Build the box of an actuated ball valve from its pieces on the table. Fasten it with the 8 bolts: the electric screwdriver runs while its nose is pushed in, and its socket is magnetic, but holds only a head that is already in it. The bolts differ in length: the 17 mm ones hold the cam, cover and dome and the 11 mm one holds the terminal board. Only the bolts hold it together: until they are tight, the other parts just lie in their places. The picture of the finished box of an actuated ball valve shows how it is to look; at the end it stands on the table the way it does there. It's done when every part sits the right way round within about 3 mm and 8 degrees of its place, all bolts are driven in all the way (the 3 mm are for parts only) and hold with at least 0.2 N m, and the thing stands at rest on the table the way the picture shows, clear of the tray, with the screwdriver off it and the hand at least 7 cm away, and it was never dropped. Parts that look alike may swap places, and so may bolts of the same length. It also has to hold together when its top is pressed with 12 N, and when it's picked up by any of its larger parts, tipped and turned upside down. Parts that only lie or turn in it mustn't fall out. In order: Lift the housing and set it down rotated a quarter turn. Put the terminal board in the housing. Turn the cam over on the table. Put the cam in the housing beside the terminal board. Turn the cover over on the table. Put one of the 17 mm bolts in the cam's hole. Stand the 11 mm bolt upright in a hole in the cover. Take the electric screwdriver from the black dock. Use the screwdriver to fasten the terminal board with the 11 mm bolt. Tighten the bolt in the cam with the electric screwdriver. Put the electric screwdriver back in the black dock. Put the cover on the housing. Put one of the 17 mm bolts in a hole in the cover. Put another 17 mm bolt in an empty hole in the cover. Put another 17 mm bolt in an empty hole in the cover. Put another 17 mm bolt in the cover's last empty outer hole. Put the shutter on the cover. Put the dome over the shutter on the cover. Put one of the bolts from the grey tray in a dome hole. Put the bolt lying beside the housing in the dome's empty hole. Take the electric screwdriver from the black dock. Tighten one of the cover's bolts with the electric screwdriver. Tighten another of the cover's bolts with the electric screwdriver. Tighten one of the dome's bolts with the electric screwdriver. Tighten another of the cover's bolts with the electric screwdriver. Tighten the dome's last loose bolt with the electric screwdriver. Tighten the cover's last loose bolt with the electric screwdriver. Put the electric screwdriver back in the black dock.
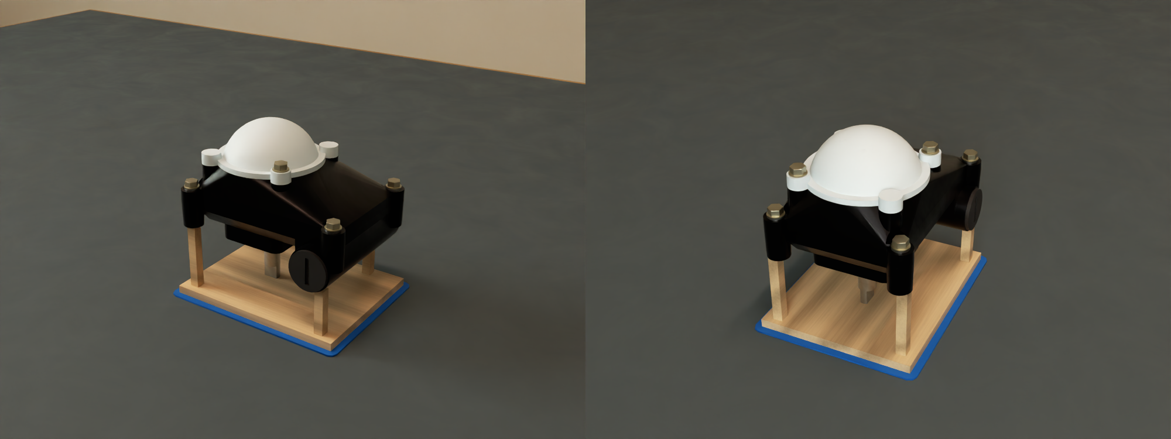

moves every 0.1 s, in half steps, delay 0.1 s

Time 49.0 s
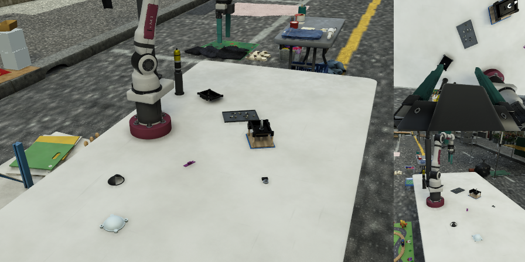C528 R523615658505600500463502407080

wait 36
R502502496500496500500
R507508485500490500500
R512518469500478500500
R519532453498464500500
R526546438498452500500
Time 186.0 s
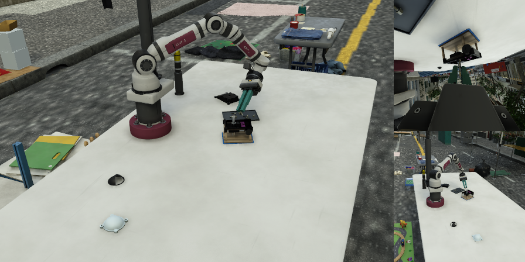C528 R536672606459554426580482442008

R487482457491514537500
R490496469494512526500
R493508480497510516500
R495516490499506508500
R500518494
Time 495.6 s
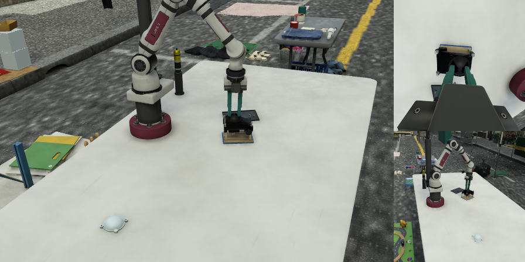C528 R528669592500600497400500496024

hold
R500494500
R500488500
R498482494
R491476485500502500540
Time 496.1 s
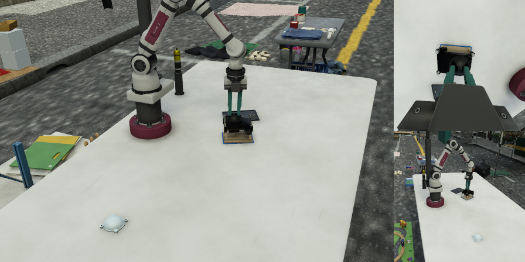C528 R528668592500600497400500496021

R478478467500506500540
R462486449500508500540
R449498435500512500540
R439510426498514502533
R434514418498516502500
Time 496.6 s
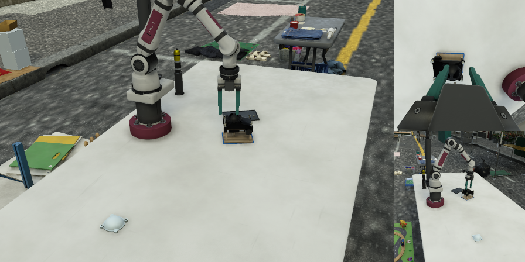C528 R520664582501600497400501502057

R434514414498518502500
R434514414498518502500
R434516420496518502500
R434516422496518502500
R436516420498518502500
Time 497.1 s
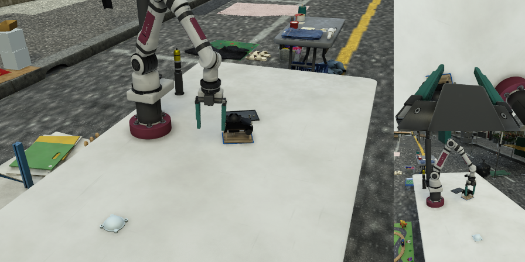C528 R503668561500600497402501518075

R436514416498516502500
R434514414496516502500
R434514414496514502500
R434514416498512502500
R434516414498512502500
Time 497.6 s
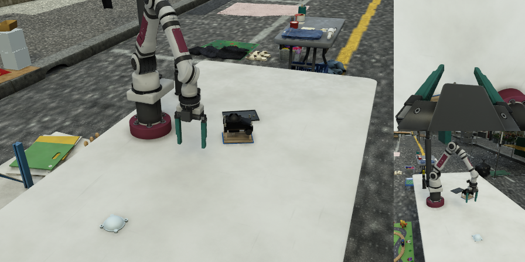C528 R486672540500600497405501532075

R434518412496510502500
R434518412496508502500
R436516412496508500500
R436512412
R436510412498504502500
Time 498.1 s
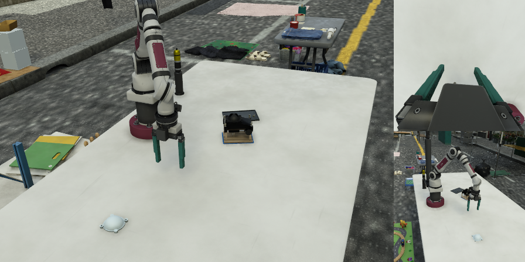C528 R469676518500600497408501540075

R434512412
R432514415
R430516417496500500500
R432516417
R434514420496498500500
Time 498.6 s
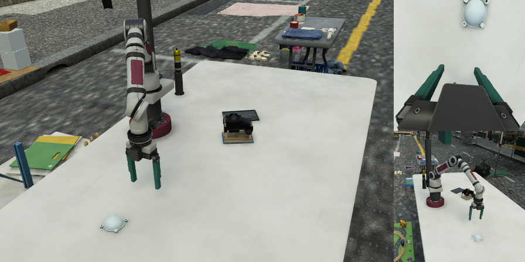C528 R451679496500600497409501542075

R437512424
R445510432496498502500
R454512439496496502500
R462512451
R471510462498498500500
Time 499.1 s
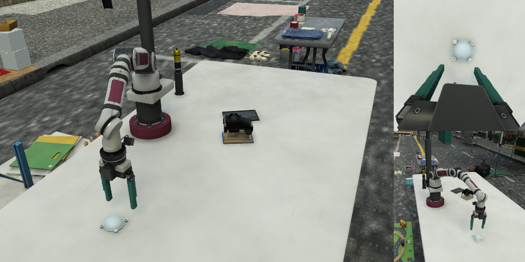C528 R437681480500600497409502541075

R480508475
R487506485
R493504492
R500502496498500500500
hold
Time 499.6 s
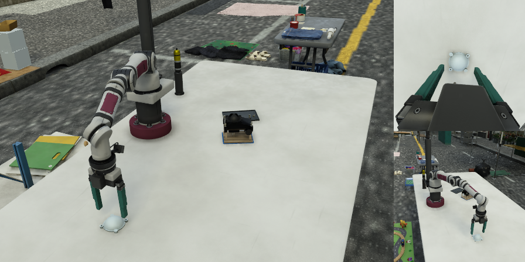C528 R431683473500600496408502539075

hold
R500500500
hold
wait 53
R500504500
R502514498
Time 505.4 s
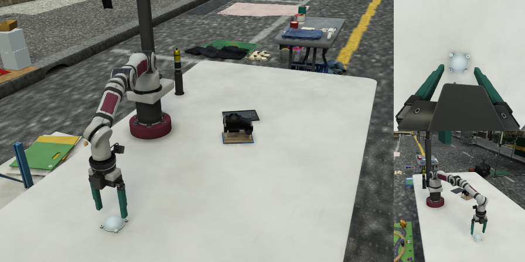C528 R431683472500600495408502539075

R502526498500498500500
R502530498
R500528498
R500526500
R500520498
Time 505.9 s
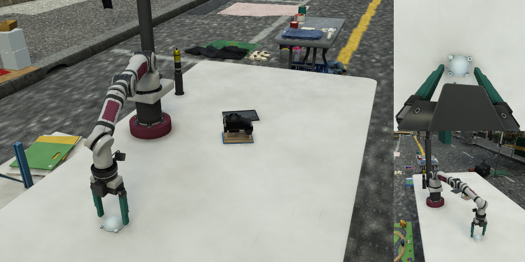C528 R431690472500600495408502538075

R500512498
hold
hold
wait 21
R500502500
R500506500
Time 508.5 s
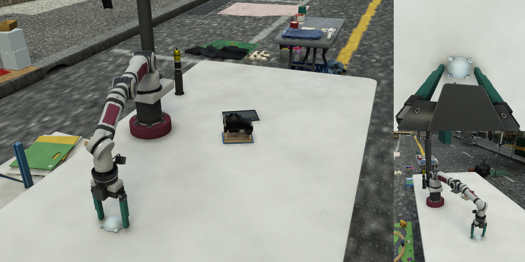C528 R431692472500600495408502538075

R500510500
R500512500
R500512498
R500500500
hold
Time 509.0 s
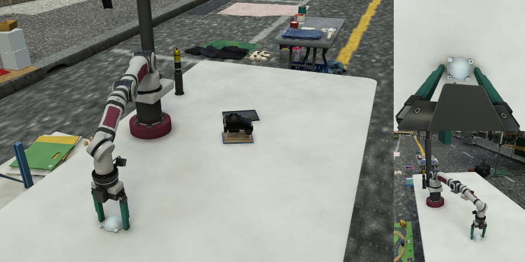C528 R432694472500600496408502538075

hold
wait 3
R498500498500500500460
R498500498500500500460
R500500500500500500460
R500500500498500500460
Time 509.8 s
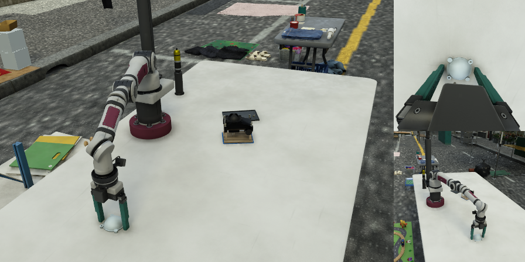C528 R431694472500600495408502538068

R500500500500500500490
R500500500500500500490
R500502500500500500490
R500500500
hold
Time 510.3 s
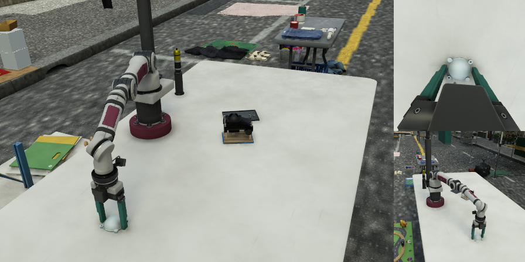C528 R431694472500600495408502538063

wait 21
R500498500
R500492500
R500486502
R504480506
R511476509500496500500
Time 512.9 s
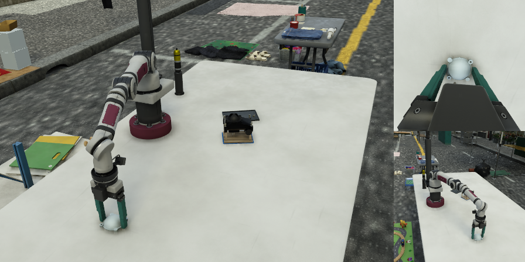C528 R431692472500600495408502538063

R517478519502494500500
R524482530502490500500
R533482542502486500500
R544482553500484500500
R551484565502480500500
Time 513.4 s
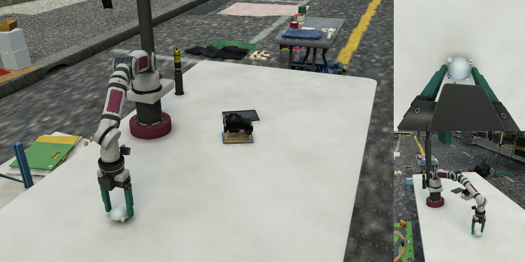C528 R437687478501600495405502532063

R555484574502476500500
R562482578504474500500
R566480582504472500500
R566480582504470500500
R564480582504468500500
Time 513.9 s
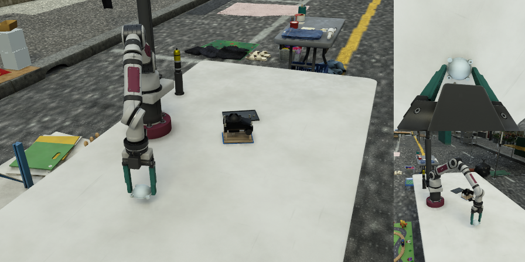C528 R452682496501600495401502511063

R564482586504466500500
R566484588504466500500
R566490586504464500500
R564490584504464500500
R564486582502462498500
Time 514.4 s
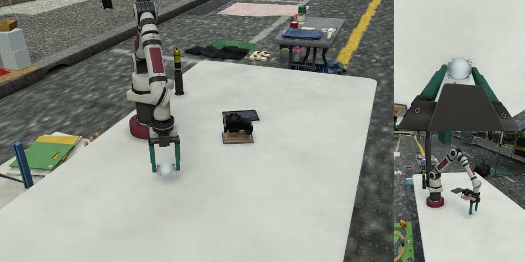C528 R469678518502600496402501480063

R564480582502460498500
R564480582504458498500
R566480582504456500500
R570482583504456500500
R572484583504454498500
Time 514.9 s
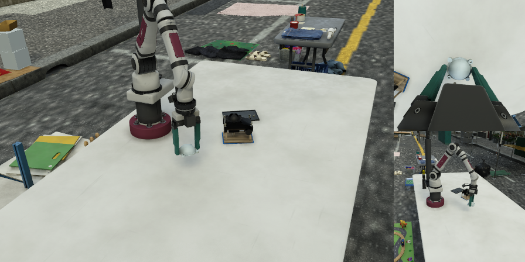C528 R484674537503600497413501450063

R570486583504452498500
R570486583504452498500
R570482585504452498500
R568478587504450498500
R568476585504450498500
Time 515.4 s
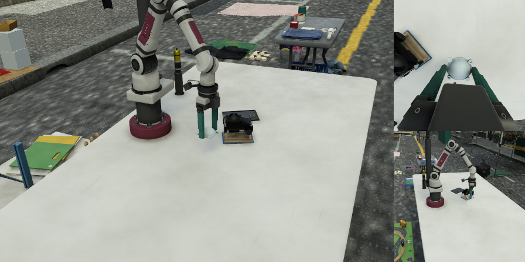C528 R503670559504600499442501419063

R568476583504452498500
R568478583504452498500
R566482580504454498500
R559488572502460500500
R546496561502468500500
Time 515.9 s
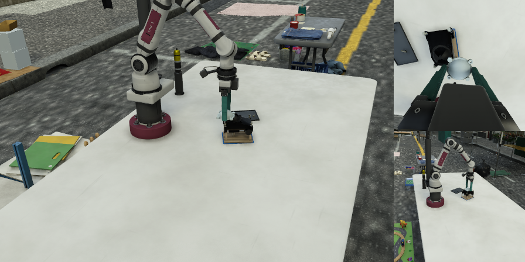C528 R522664583504600501486502401063

R531504542504478498500
R518510525504486498500
R509512509
R502510504
hold
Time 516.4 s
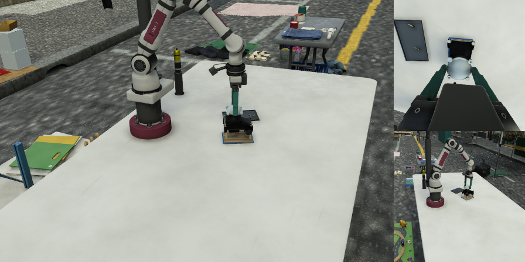C528 R530665593504600503504503400063

hold
hold
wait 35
R500506500498498500500
R500512500
R498518500
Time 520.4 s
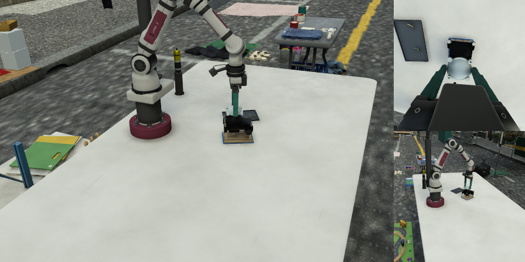C528 R530666593504600503504503400063

R496520500
R498522498
R500520498
R500514500
hold
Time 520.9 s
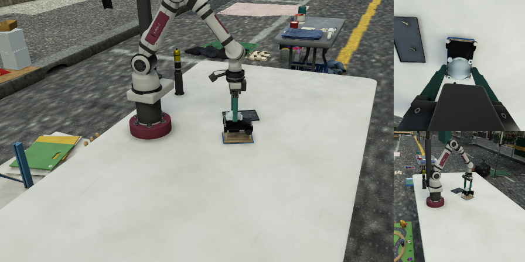C528 R529671593503600503505503400063

hold
hold
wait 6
R500502498
R500504498
R500506500
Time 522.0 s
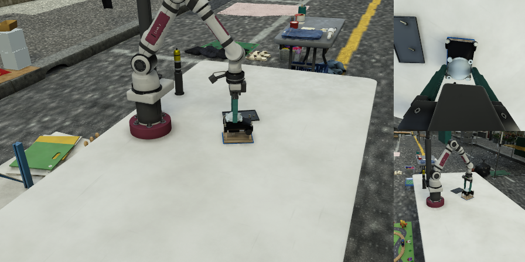C528 R529672593504600503505503400063

R500508502
R500508500
R500500500
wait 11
R498502500
R496502500
R498502500
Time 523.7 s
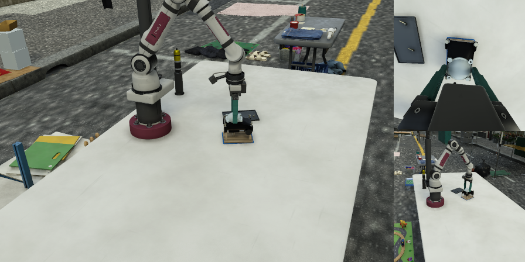C528 R529673593504600503505503400063

hold
R502502500
R504502500
R502502502
hold
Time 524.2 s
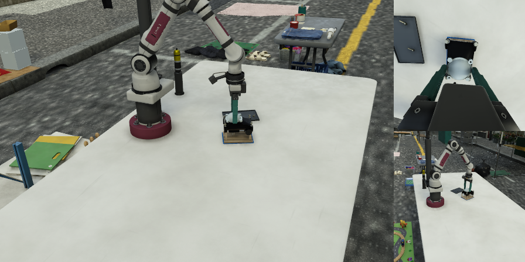C528 R529673593504600503505503400063

hold
hold
hold
hold
hold
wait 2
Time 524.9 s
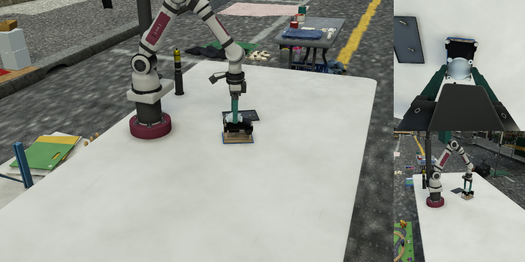C528 R529673593504600503505502400063

hold
R500502500500500500514
R500502500500500500507
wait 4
R500498500
R500480500
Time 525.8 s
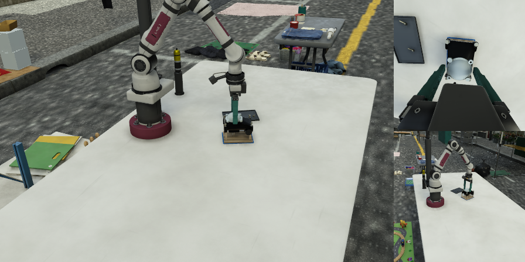C528 R529673593504600503505502400070

R500462498
R498454498
R498458500
R498474502
R500490500
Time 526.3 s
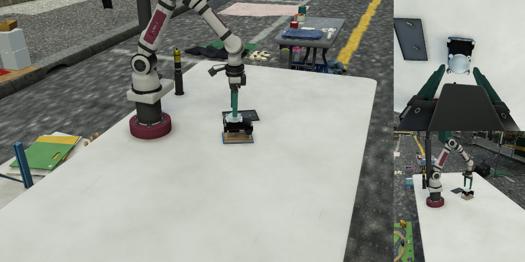C528 R529664593504600503505502400070

hold
hold
hold
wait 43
R502498506500494500500
R509496515500486498500
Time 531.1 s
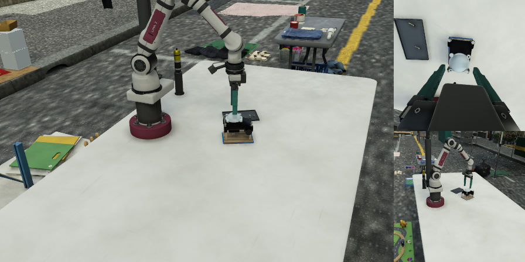C528 R529663593504600503505502400070

R518496531498472498460
R527498548496454496460
R537506566494438494460
R544516577494428494460
R546528585494424494469
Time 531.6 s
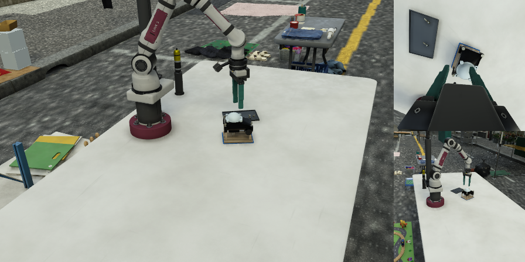C528 R533663601505600501530500405050

R546540587494426494500
R546550585495430492500
R544558581497434492500
R541562571498442494500
R538566557498452494500
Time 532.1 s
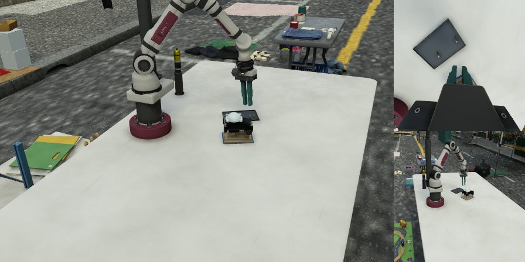C528 R545672623509600499582492443012

R529562542500466494500
R516552527500478496500
R507538514502488496500
R502524504502496498500
R500512500
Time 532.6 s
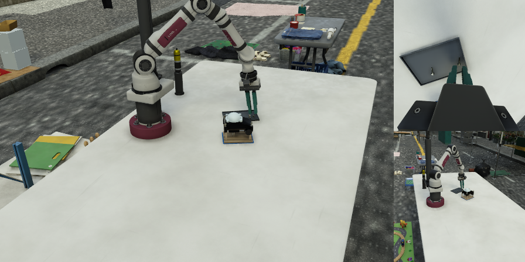C528 R553688635512599500596488474012

hold
hold
hold
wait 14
R500502500
R500506500500502500500
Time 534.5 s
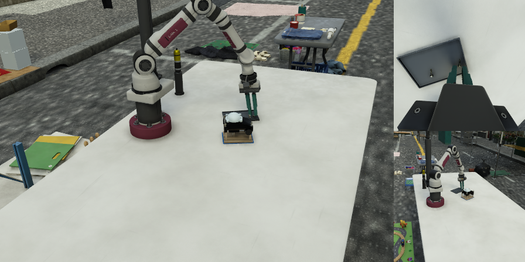C528 R553690635513599500596488474012

R500510500
R500512500
R500512500
R500510500
R500506500
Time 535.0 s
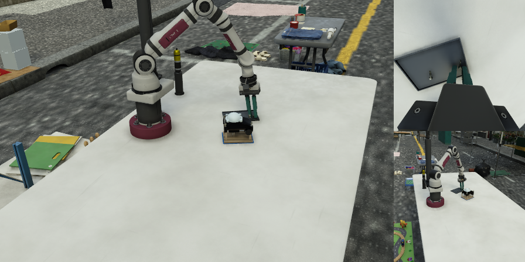C528 R553692635513599500596488473012

R500500500
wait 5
R500500500500500500488
hold
hold
hold
hold
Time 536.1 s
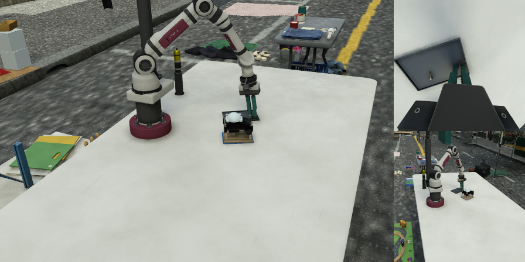C528 R552692635513599500596488473008

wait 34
R500498502
R500492502
R498484496498500502500
R491478491494498506500
R483476487489496513500
R475474482483494519500
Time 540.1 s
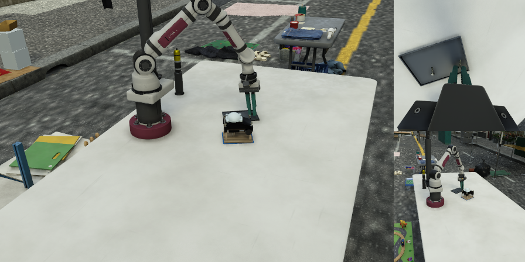C528 R551689634510599498596490475008

R466472474476490526500
R461472463466488530500
R457470453456484533500
R454466447448482532500
R454462443442480528500
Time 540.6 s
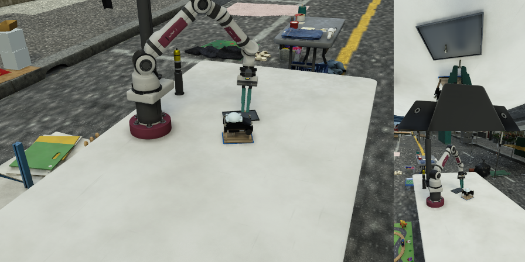C528 R541681625488595470599509486008

R452456439435476523500
R451450435429476515500
R451446435424476507500
R453446437426478499500
R458446443429480491500
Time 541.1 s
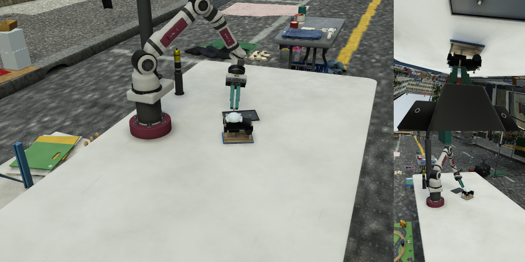C528 R529669609487559420598517497008

R469456454439482484500
R478472467453486483500
R486492479469490488500
R493508490484496495500
R496514496
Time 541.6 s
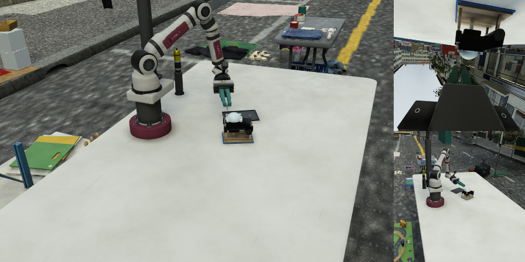C528 R522662599504521402600507505008

R498514498
R498510500
hold
R500500500
hold
